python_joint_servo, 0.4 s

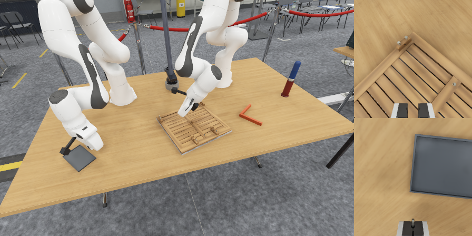R joints -37 18 18 141 -6 22 -148, 523 -500 839, 3 5 -100, -71 -70 -5, 2. L joints 33 19 9 132 60 37 47, 412 -30 870, -28 -51 -81, -85 53 -4, 12. Camera 1155 -205 1467, -74 14 -65, 23 97 -5
right.servo_j([-0.645, 0.320, 0.314, 2.453, -0.108, 0.387, -2.589])
right.gripper.move(0.002)
left.servo_j([0.574, 0.334, 0.158, 2.303, 1.054, 0.650, 0.814])
left.gripper.move(0.012)

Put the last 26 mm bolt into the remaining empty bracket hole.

right.servo_j([-0.738, 0.103, 0.553, 2.609, 0.353, 0.458, -2.647])
right.gripper.move(0.000)
left.servo_j([0.426, 0.427, 0.167, 2.106, 1.281, 0.852, 0.780])
